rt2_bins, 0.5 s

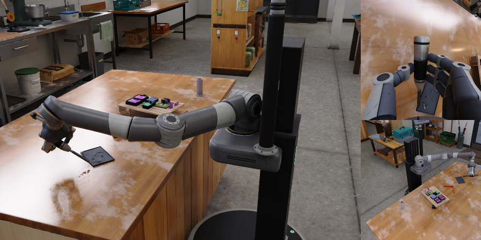R 745 345 101, 48 -49 -73, -17 -86 47, 27, tips 0 -26 176, 30 23 177, 0 24 177, -30 24 177. Base. Camera -206 1396 751, 34 -86 -39, -93 -36 -2

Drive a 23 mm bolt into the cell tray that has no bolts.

0 122 137 150 135 119 155 235 128 128 128 128 128 128 128 128 128 128 128 128 128 128 128
